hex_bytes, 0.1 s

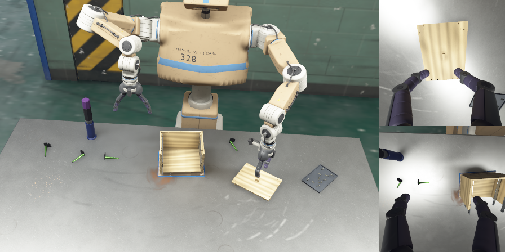R -209 1145 1386, 0 100 0, 100 0 -7, 126, tips 0 -74 146, 0 74 147. L 348 1318 1212, 0 100 0, 58 0 81, 50, tips 0 34 146, 0 -33 146. Base. Camera 1416, 2 66 75, 100 -3 0

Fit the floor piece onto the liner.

80080080080080080000080080080080080080081E80C86180B7F97F2BE68007BC7ED8008697E0800800800
